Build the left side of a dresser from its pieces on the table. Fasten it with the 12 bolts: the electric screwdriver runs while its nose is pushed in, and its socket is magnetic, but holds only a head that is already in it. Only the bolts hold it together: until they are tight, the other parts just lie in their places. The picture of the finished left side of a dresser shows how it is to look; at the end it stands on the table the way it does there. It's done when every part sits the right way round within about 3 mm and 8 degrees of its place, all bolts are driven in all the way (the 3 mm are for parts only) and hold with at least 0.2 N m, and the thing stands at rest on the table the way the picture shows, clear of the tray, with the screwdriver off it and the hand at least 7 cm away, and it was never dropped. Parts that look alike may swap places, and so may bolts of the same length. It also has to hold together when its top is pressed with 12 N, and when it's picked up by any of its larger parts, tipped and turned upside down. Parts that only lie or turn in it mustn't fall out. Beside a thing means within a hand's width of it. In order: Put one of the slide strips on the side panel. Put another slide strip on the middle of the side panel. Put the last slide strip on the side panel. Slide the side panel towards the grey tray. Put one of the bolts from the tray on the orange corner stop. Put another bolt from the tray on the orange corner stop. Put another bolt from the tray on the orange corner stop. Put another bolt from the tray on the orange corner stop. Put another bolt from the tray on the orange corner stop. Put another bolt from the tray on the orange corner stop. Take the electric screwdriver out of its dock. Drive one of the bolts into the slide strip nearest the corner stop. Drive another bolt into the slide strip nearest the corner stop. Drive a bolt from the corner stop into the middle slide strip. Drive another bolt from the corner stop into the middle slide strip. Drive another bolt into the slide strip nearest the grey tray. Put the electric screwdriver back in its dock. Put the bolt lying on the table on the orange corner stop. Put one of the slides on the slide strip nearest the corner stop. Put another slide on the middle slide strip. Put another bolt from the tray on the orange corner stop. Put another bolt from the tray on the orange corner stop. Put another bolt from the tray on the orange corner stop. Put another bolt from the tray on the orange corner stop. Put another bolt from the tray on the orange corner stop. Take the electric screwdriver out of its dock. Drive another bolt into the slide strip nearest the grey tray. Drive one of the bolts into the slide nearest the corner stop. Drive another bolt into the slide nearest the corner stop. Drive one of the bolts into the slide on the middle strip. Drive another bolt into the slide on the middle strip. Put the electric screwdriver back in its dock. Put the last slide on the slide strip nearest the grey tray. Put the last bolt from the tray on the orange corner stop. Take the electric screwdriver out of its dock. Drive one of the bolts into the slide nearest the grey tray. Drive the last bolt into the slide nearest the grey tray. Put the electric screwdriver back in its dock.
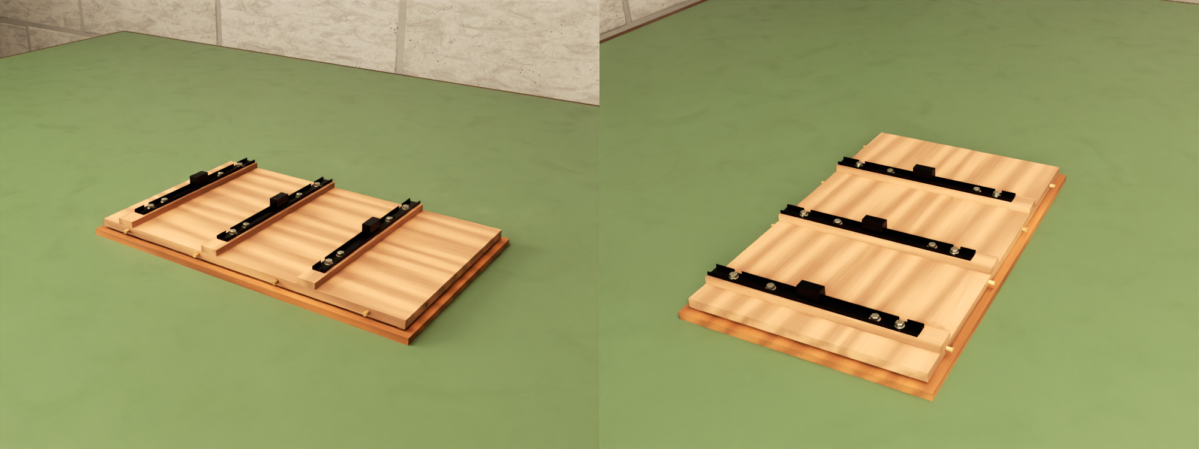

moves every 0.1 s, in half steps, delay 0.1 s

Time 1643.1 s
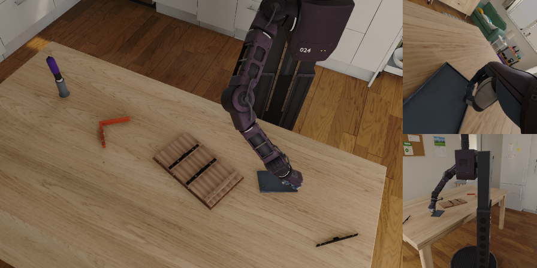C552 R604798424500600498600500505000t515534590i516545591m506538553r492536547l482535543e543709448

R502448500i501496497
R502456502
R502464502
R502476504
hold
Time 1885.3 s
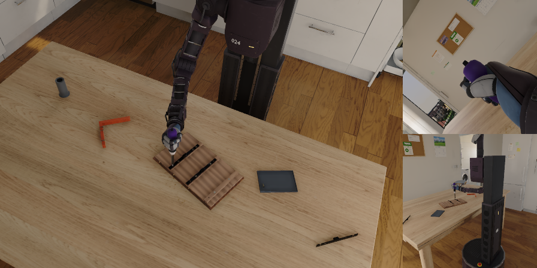C552 R497751430555487418417487446000t530551588i516529564m505527562r493524558l482524554e499758544

Rm500512486
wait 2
Rl501509485
Rt498510494r498511485
R502500500
R504502502
R504504504m499512486l502510485
hold
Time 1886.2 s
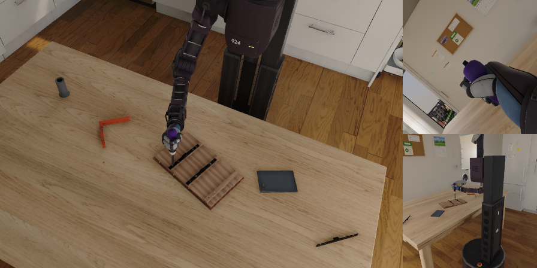C552 R497752430555487418417487446000t530551588i516529564m505527562r492523558l482524554e499758544

hold
R502498500
Rr499511485
hold
Rm501512486
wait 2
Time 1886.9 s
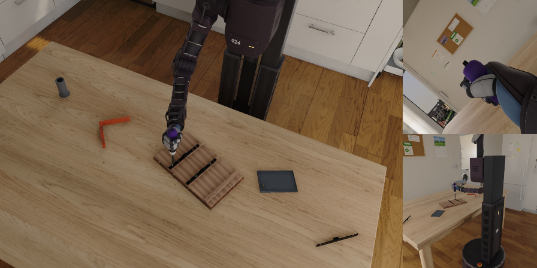C552 R497752431555487418417487446000t530551588i516529564m504527562r492524558l482524554e499758544

Rr500511485
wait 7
Rr499511484
R502500500
R502504500
R502508500
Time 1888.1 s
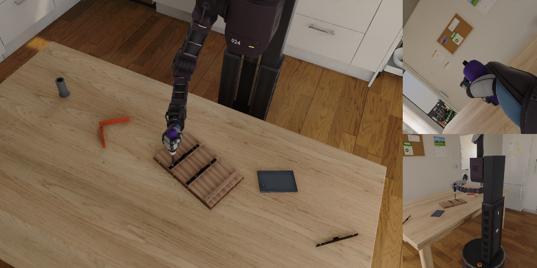C552 R497752431555487418417487446000t530551588i516529564m505527562r493523558l482524554e499758544

R504510500
R504510500
R504510500r498511485
R502510500m499512486
R502510500l501509485
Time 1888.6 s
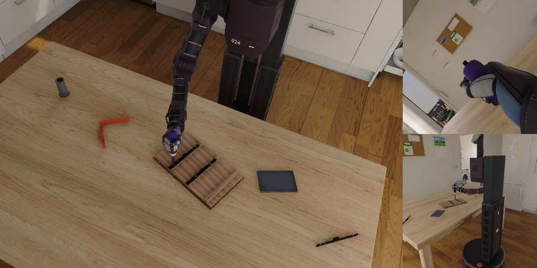C552 R498755431555487418417487446000t530551588i516529564m505527562r493523558l482524554e499758544

R502512498
hold
R502506498r499511485
R502506498
R504506498m500512485
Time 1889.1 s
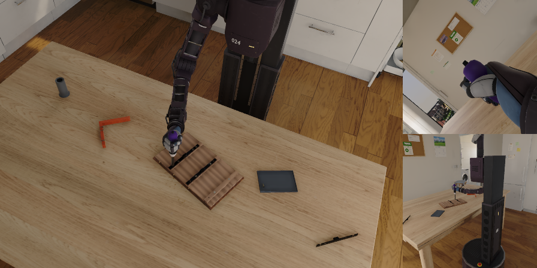C552 R498755431556487418417486446000t530551588i516529564m504527562r492523558l482524554e498758543

R502508498
hold
R502506498m501512486
R502506498
R502508498
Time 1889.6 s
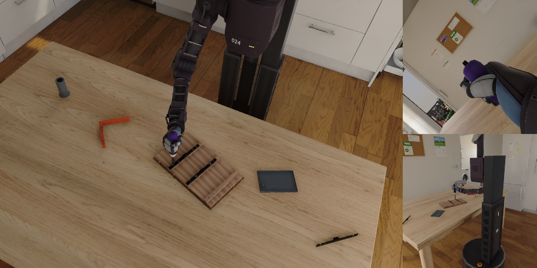C552 R498756430556488418417486446000t530551588i516529564m505527562r492523558l482524554e499758543

R504508498
R504506500
Rr500511485
R500508500
R500508500
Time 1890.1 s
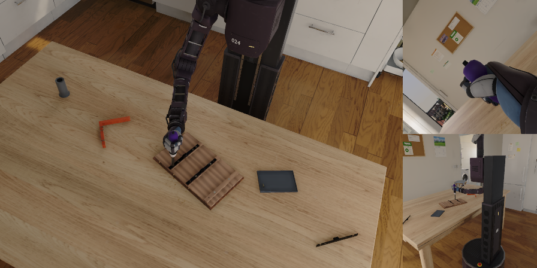C552 R498756431556488418417486446000t530551588i516529564m505527562r493523558l482524554e499758543

hold
R500506500i500509478
R500508498m500512486
Rr499511485
hold
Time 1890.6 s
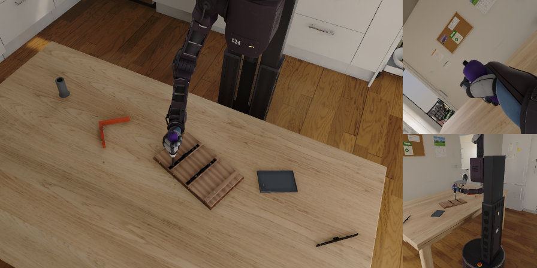C552 R498756430556488418417486446000t530551588i516529564m505527562r493523558l482524554e498758543

hold
hold
hold
R502508500
Rm499512486r498511485
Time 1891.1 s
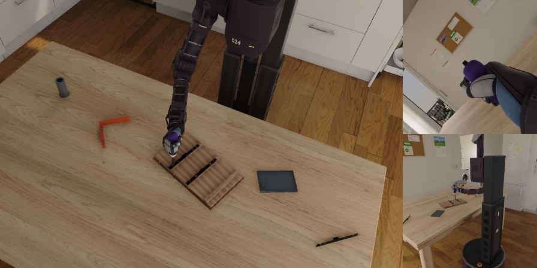C552 R498756430556488418417486446000t530551588i516529564m505527562r493523558l482524554e498758543

hold
hold
hold
hold
R502508498m500512486l501510485
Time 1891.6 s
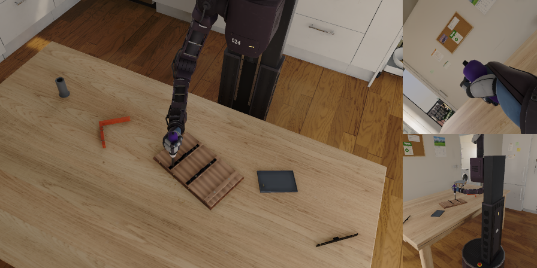C552 R498757431556488418417486446000t530551588i516529564m504527562r492523558l482524554e498758543

hold
hold
hold
Ri501509478m501512486r499512486
hold
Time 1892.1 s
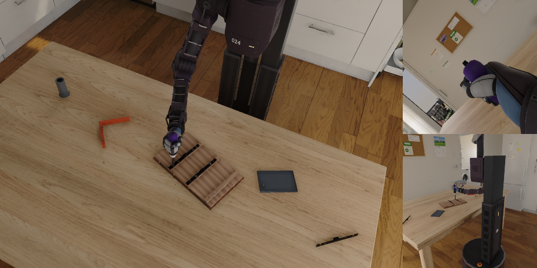C552 R498757430556488418417486446000t530551588i516529564m504527562r492523558l482524554e499758543

R502508500
hold
hold
hold
Rr499511485
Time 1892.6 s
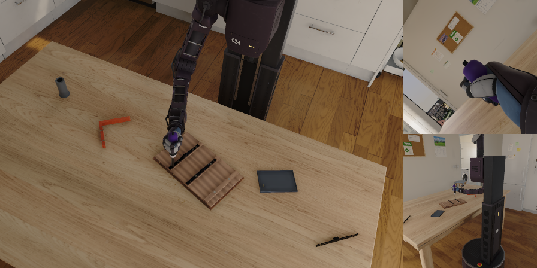C552 R498757431556488418417486446000t530551588i516529564m505527562r493524558l482524554e498758543

Rm500512486
hold
hold
hold
R502508498
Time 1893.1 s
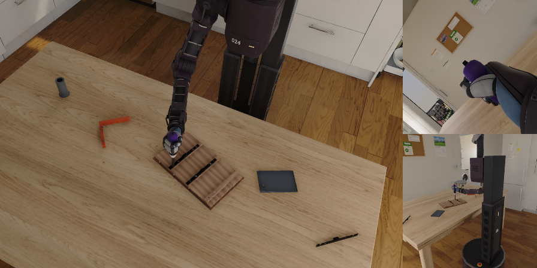C552 R498757431556488418417486446000t530551588i516529564m505527562r493524558l482524554e498758543

hold
hold
Rm499512486
R502508500
hold
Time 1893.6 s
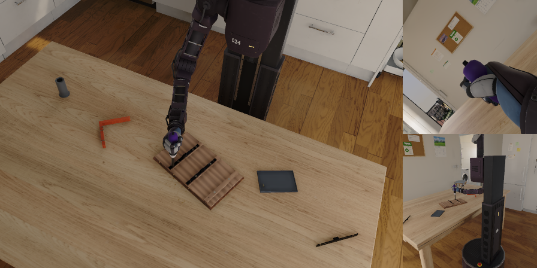C552 R498757430556488418417486446000t530551588i516529564m504527562r493524558l482524554e498758543

hold
hold
hold
Rm500512486
hold
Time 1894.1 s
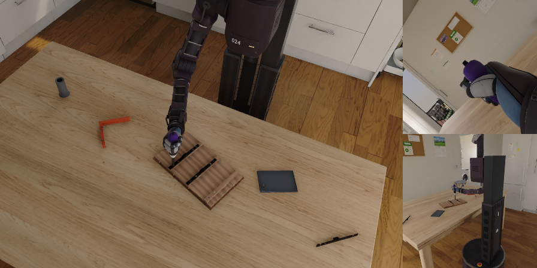C552 R498757431556488418417486446000t530551588i516529564m504527562r493524558l482524554e498758543

hold
hold
hold
hold
Rm501512486e468488498
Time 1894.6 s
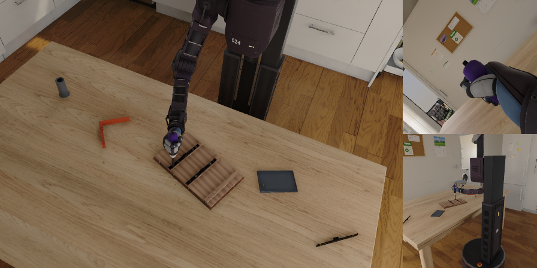C552 R498757431556488418417486446000t530551588i516529564m504527562r493524558l482524554e498758543

hold
hold
hold
hold
hold
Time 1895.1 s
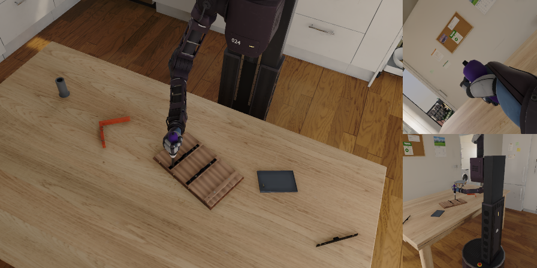C552 R498757431556488418417486446000t530551588i516529564m505527562r493524558l482524554e495757543

hold
Rm500512486
hold
hold
hold
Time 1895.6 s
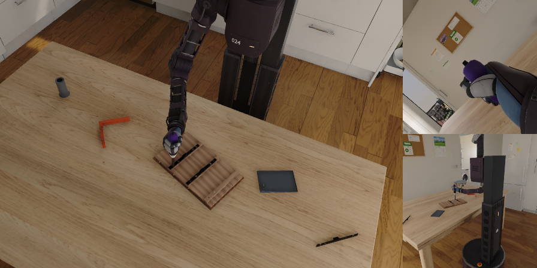C552 R498757431556488418417486446000t530551588i516529564m505527562r493524558l482524554e494757543

hold
Rm499512486
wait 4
R517506509491500507500
R536504523482500521500
R552506534476500530500m500512486r500511485
R557510536473500534500
R555516536473498534500
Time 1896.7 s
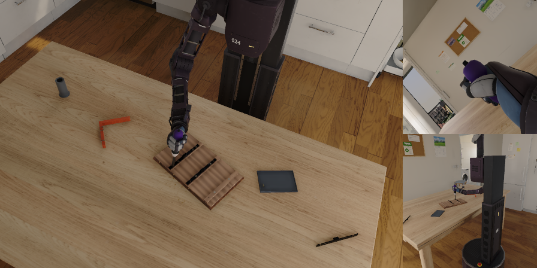C552 R503757434557488419420471448000t530551588i516529564m504527562r493524558l482524554e496757545

R552520534474498532500r499511485
R536514525480498523500
R519502511m501512486
R506490502
R504482500
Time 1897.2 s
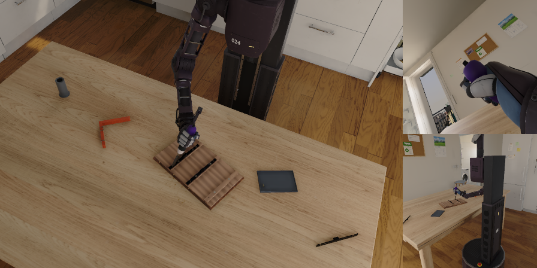C552 R513760441560488421429446454000t530551588i516529564m504527562r493524558l482524554e497758546

R502484500
Ri500509478
hold
Rl501510486
hold
hold
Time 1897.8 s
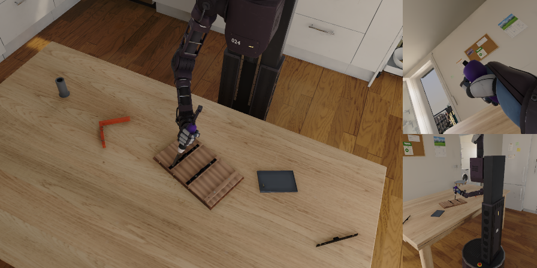C552 R513757441560487421429446454000t530551588i516529564m505527562r493524558l482524554e497758546

Rm500512485
Rr498511485
hold
hold
hold
Rm499512486
hold
Rr499511485
hold
Rl501509485
hold
Rm501512485
Ri501509478
hold
Rr500511485
hold
hold
hold
hold
Rm500512486
hold
hold
Rr499511484
hold
hold
hold
hold
Rr498511485
hold
hold
hold
hold
Rr499511485
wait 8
Rr500511485
Rm499512486
hold
hold
hold
hold
Rm500512486r499511485
Rl502510484
hold
hold
Rm501512486
hold
hold
hold
hold
Rl501510485
hold
Rr498511485
hold
hold
Rm500512486
hold
hold
hold
hold
Rr499512486
hold
Rm499512486
hold
Rr499511485
hold
hold
hold
Rm500512486
hold
Rl500509485
Rm501512485
hold
hold
hold
hold
Rr500511485l501510485
hold
Rm500512486
hold
Rr499511485
hold
hold
Rl502510485
hold
hold
hold
hold
hold
Rr498511485
hold
hold
hold
Rl501510485
Rr499511485
hold
hold
R502492500m499512486
R502482500
R502474500
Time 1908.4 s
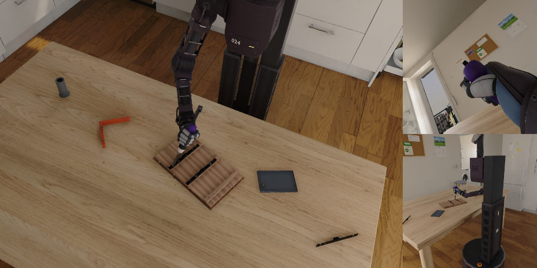C552 R513757441560487421429446454000t530551588i516529564m505527562r493524558l482524554e497758546

R502470500
R502472500m500512486
R502474500
R502484500
hold
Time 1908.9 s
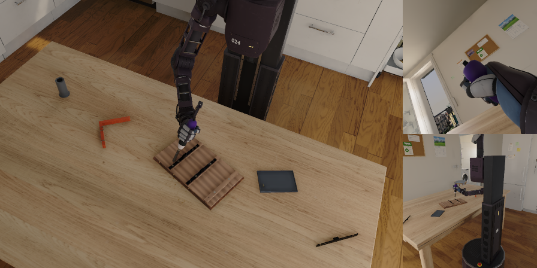C552 R513751441560487421429446454000t530551588i516529564m504527562r493524558l482524554e496758548

hold
Rm501512486
Rr500511485
hold
B500500501
B500501508
B501503522
R504498498r499511485 B501505539
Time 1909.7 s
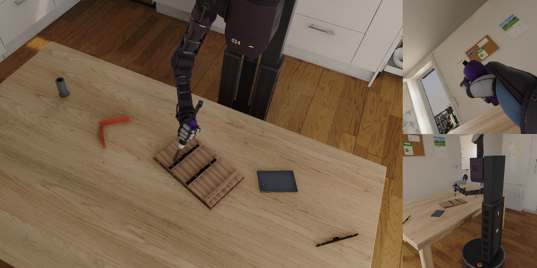C552 R513750441560487421429446454000t530551588i516529564m505527562r493524558l482524554e496758548

B501507553
B501509563
Rl501510486 B502510571
Rm500512486 B502510573
B501510572
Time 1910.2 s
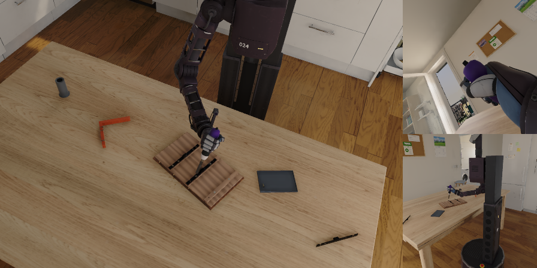C552 R539750430575487435439446441000t530551588i516529564m505527562r493524558l482524554e501758532

B501509567
Rr498511485 B501508559
B501506545
Rl500509485 B501504529
B501501514
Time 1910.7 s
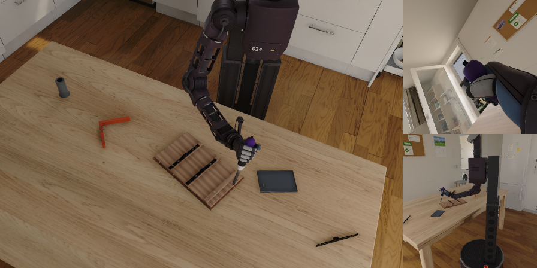C552 R569750425587487453454446429000t530551588i516529564m505527562r492524558l482524554e510758516

Rm499512486
hold
hold
hold
Rr499511485
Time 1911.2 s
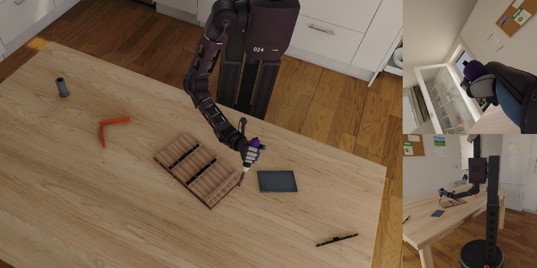C552 R572750425588487455456446428000t530551588i516529564m504527562r492523558l481524554e511758514

Rl501510486
Rm501512486
hold
Rr500511485
Rl501510485
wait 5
Rl502510485
R498500504500500502500r499511484
R487500511501500508500
R472504520503498514500
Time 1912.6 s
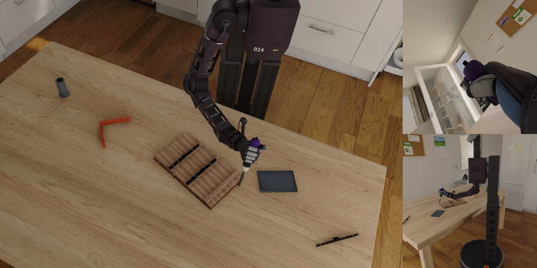C552 R572750425589487455456446428000t530551588i516529563m505527562r493523558l482524554e510758514

R456510531504498520500
R439518541506496527500
R426524553508496533500
R419530560509496537500r498511485
R417530560509496539500m499512485
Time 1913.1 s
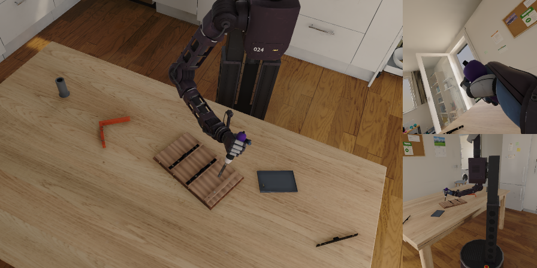C552 R560754433590505457467443425000t530551588i516529563m505527562r493523558l482524554e496752523

R415530558507496539500l501509485
R414530554507496537500
R412532553507496535500
R414534556508496533500
R416538556508496533500m500512486r499511485
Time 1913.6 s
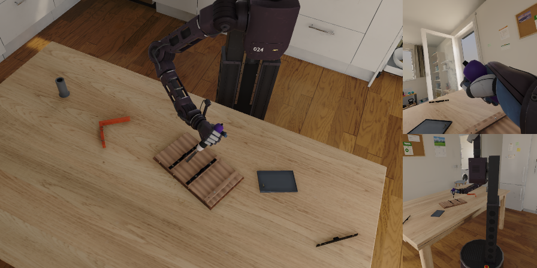C552 R537764449584537461489442420000t530551588i516529563m504527562r492523558l482524554e475735533

R416540554508496533500
R414542552508496533500
R414542552508496533500
R412542551508496533500m501512486
R412542551506496531500
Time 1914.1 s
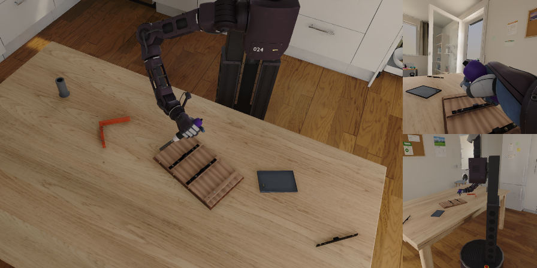C552 R516774462573560467506446416000t530551588i516529563m504527562r492523558l482524554e465718538

R412542550506498531500
R412542551506498531500
R410542553508498531500r500511485
R408542553508498529500
R406540551506498529500
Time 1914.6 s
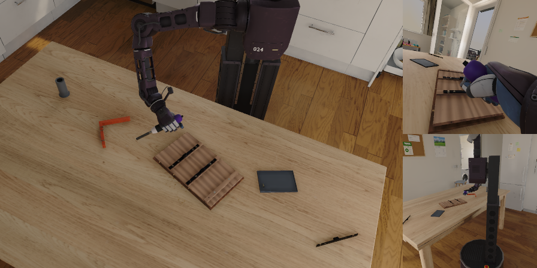C552 R494785475557577472520454413000t530551588i516529563m505527562r493523558l482524554e461708539

R408536549506498529500
R410534547506496529500
R416532544506498527500
R423532540506498523500m500512486
R433530537506498521500r499511485
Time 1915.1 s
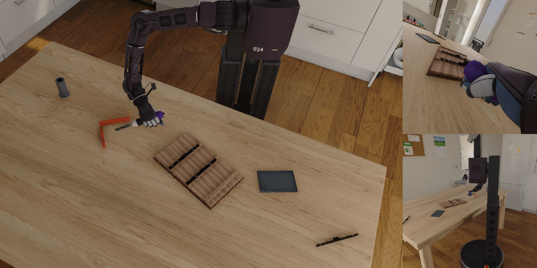C552 R472794487540589477530463412000t530551588i516529563m505527562r493523558l482524554e460706539

R444530530505498516500
R460534519503500512500
R473536508m499512486
R486532501
R494522498500500504500
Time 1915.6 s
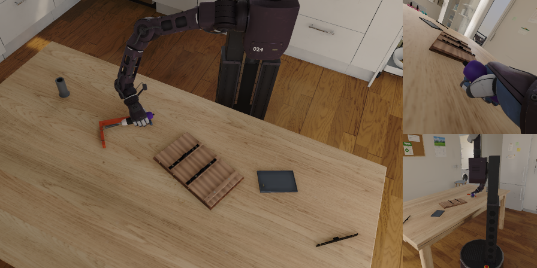C552 R461803492533592480534469411000t530551588i516529563m504527562r493523558l482524554e463713539

R498510496
R500502498r498511485
hold
Rm500512486
hold
hold
Rl501509484
hold
Rm501512486r499512486
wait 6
Rm500512486r499511485
Rl502510485
hold
hold
hold
R504496496
Rm499512486
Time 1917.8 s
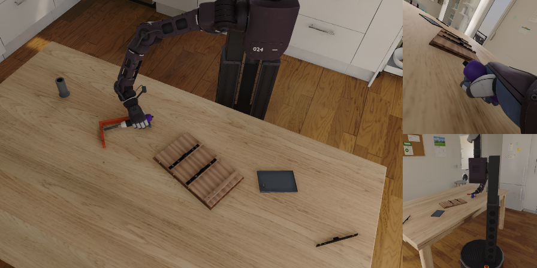C552 R460805492532593480535469411000t530551588i516529563m505527562r493524558l482524554e464717539

R504496496
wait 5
Rm500512486
hold
Rr500511485
hold
hold
Rm501512486
hold
Rr499511485
hold
Rl501510485
hold
Rm500512486
hold
R500498500r498511485
R498498498
R498498498m499512486
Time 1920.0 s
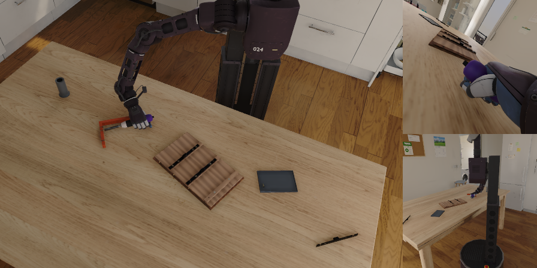C552 R460805491532593480535469411000t530551588i516529563m505527562r493524558l482524554e464717539

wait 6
Rm500512486r499511485
hold
hold
hold
hold
Rm501512486
hold
hold
hold
Rr500511485
hold
hold
R500498500m500512486
hold
Rr499511485
R500498498
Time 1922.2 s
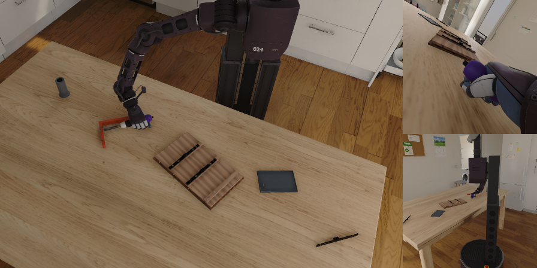C552 R460805491532593480535469411000t530551588i516529563m505527562r493524558l482524554e464717538

Rm499512486
hold
R500498500
hold
R498498500r498511485l500509486
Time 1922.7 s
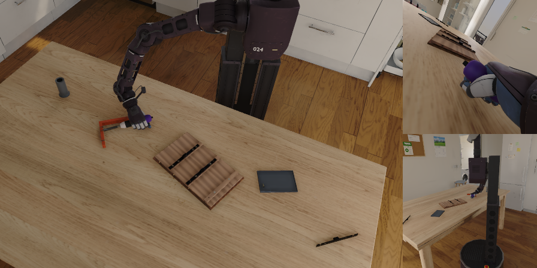C552 R459805491532593480535469412000t530551588i516529563m504527562r493524558l482524554e465718538

hold
R500498498
hold
R500496498
hold
Rm501512486
Rr499511485l501509485
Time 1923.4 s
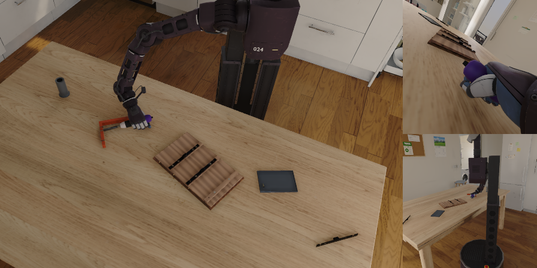C552 R459805491531593480535469411000t530551588i516529563m504527562r492523558l481524554e465718538

hold
hold
Rl502510485
hold
Ri500509479
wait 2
Rm500512485
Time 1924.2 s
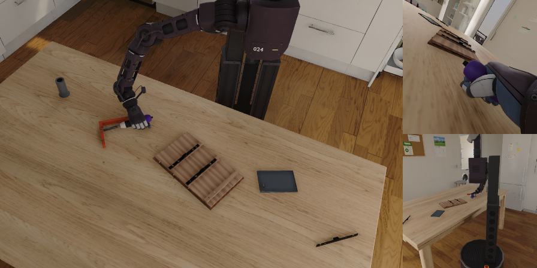C552 R459805491531593480535469411000t530551588i516529563m505527562r493523558l482524554e465718538

hold
Rr500511485
hold
Rm499512486
hold
Rr499511485
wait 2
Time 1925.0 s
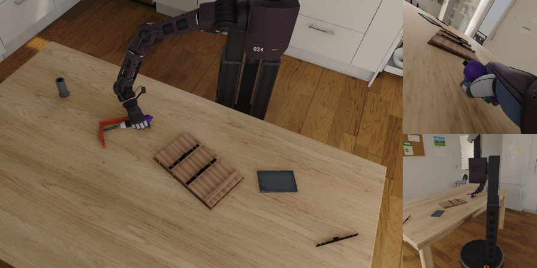C552 R459805491531593480535469411000t530551588i516529563m504527562r493524558l482524554e465718538

hold
Ri501509479
hold
Rm500512485
hold
R502496498494502498500r498511485
R502496494488502497500
R502496494482502495500l501509485
R501494492482502497500t499510494m501512486
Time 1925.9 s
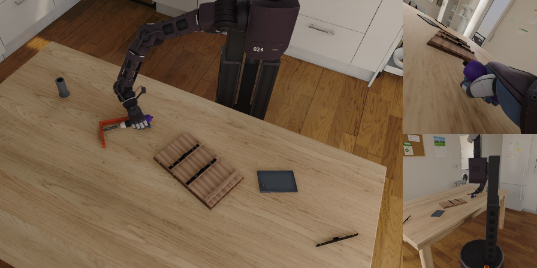C552 R459805491533592476534465412000t530551588i516529563m504527562r492523558l482524554e465719538

R502494494482502495500
R503494492484502497500
R500498498496500500500r499511485
R500500502510498503500
R500500506520498505500
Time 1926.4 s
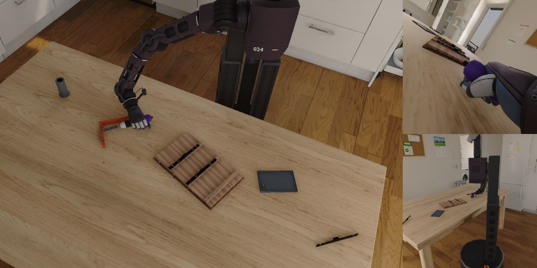C552 R460805489535587465531454417000t531551587i516529563m505527562r492523558l482524554e469725539

R500500506521498508500t498510494m500512486
R500498506523496508500
R500498506523496508500
R500498506522496506500
R498498506522498506500m499512486
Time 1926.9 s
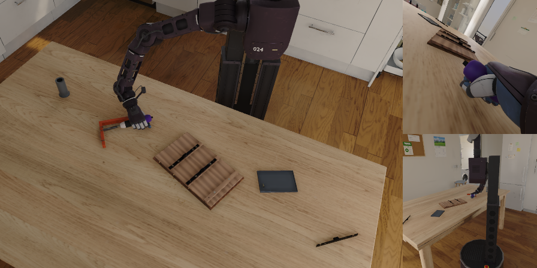C552 R459805491531593481535470411000t531551587i516529563m505527562r493523558l482524554e464717538

R500498506521496508500
R500498506521496508500
R500498504516498505500
hold
Rr500511485
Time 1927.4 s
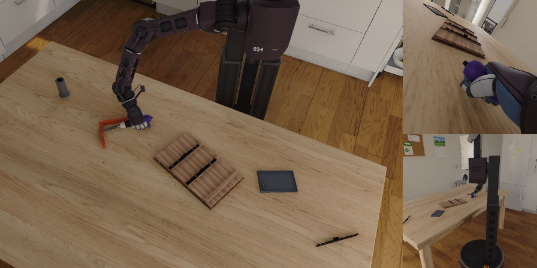C552 R458806493527596497538487408000t531551587i516529563m504527562r493523558l482524554e461711535

hold
Rt497510494
Rm500512486
Rr499511485
hold
hold
hold
hold
Rt498510494
hold
Rm501512486
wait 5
Rm500512486
Rr498511485
Rt499510494
R504498500
R506498500m499512486
